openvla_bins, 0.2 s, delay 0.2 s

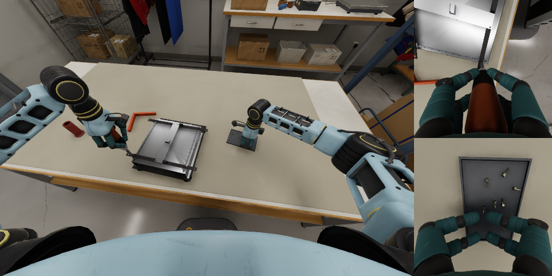R 200 19 709, 0 57 82, 33 -78 54, 8, tips 19 -12 109, 19 12 109, -19 12 109, -19 -12 109. L -313 13 486, 1 59 81, 0 81 -59, 11, tips 19 14 130, 19 -13 130, -19 -4 129, -19 5 129. Base. Head 0 55. Camera 608, 0 -57 -82

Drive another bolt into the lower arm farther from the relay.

128 128 128 128 128 128 18 128 128 128 128 128 128 128 128 128 128 128 128 129 128 129 128 128 128 0 128 128 128 128 128 129 128 128 129 128 128 128 128 128 128 128 128
